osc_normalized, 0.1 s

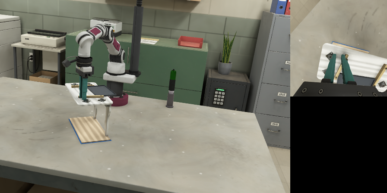R 538 3 207, 0 0 -100, -71 -70 0, 16. Camera 1778 473 669, -94 -15 -32, -19 98 9

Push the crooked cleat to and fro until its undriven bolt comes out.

[0.000, 0.000, 0.000, 0.000, 0.000, 0.000, 0.30]
